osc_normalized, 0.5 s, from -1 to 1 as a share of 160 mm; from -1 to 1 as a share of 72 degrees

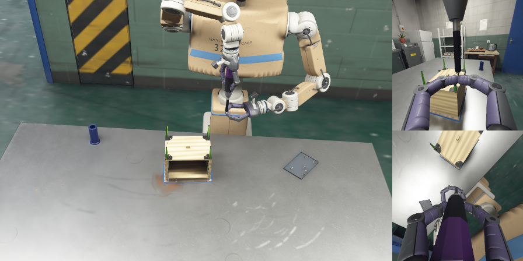R 284 -37 393, -2 2 -100, -81 -59 1, 26, tips 0 -25 146, 0 17 146. L 289 -36 243, 34 -94 0, -94 -34 1, 0, tips 0 7 130, 0 -5 130. Base. Camera 1726 -138 1416, -75 -1 -66, -4 100 3

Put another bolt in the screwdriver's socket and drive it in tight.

[0.000, 0.000, 0.000, 0.000, 0.000, 0.000, 0.83, 0.000, 0.000, 0.000, 0.000, 0.000, 0.000, 0.002, -0.002, 0.007, 0.007, 0.002, 0.016, 1.00, 0.000, 0.000, 0.000, 0.000, 0.000, 0.000, 0.000, 0.000, 0.000]
